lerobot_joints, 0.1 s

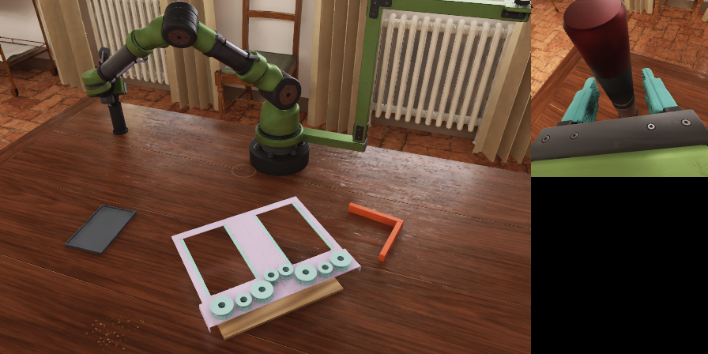R joints 40 46 -40 93 -59 54 -82, 16 -529 901, -73 -45 -51, -53 85 1, 62. Camera 1028 359 1478, -76 -30 -58, -35 93 -1
{"j1.pos": 39.7, "j2.pos": 46.1, "j3.pos": -40.2, "j4.pos": 93.2, "j5.pos": -59.1, "j6.pos": 54.4, "j7.pos": -81.9, "grip.pos": 65}

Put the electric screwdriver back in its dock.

{"j1.pos": 39.8, "j2.pos": 46.3, "j3.pos": -40.1, "j4.pos": 93.1, "j5.pos": -59.0, "j6.pos": 54.4, "j7.pos": -81.9, "grip.pos": 65}
